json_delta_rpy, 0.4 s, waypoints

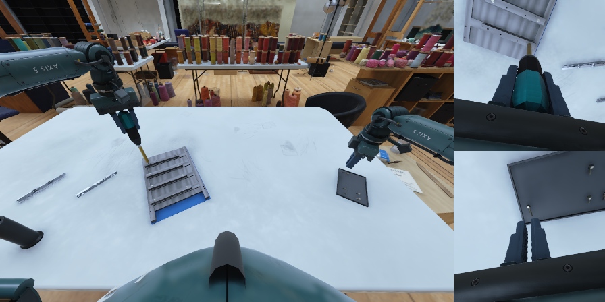R 524 -487 56, 1 0 -100, -86 51 -1, 7. L 551 331 206, 0 0 -100, -57 82 0, 33. Base. Head 0 42. Camera 113 0 492, 74 0 -67, 0 -100 0

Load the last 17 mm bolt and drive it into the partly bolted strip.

{"right": {"position": {"x": -0.6, "y": -0.1, "z": 0.1}, "grip": 0.08}, "left": {"position": {"x": 0.0, "y": 0.0, "z": -2.0}, "rotation": {"roll": -0.1, "pitch": 0.0, "yaw": 0.1}, "grip": 0.00}}
